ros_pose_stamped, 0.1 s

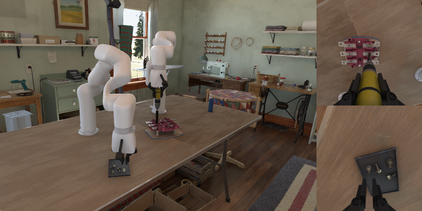R 570 -441 820, -10 12 -99, -78 -63 0, 12. L 374 -28 1027, -1 1 -100, -38 -92 -1, 35. Camera 1310 -1024 1345, -66 70 -28, 72 69 3
right_pose: {position: {x: 0.5696, y: -0.4407, z: 0.8203}, orientation: {x: -0.900, y: 0.428, z: 0.071, w: 0.031}}
right_gripper: {position: 0.0120}
left_pose: {position: {x: 0.3743, y: -0.0279, z: 1.0269}, orientation: {x: -0.981, y: 0.195, z: 0.005, w: 0.006}}
left_gripper: {position: 0.0353}

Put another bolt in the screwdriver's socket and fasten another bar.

left_pose: {position: {x: 0.3778, y: -0.0287, z: 1.0250}, orientation: {x: -0.981, y: 0.195, z: 0.006, w: 0.005}}
left_gripper: {position: 0.0202}
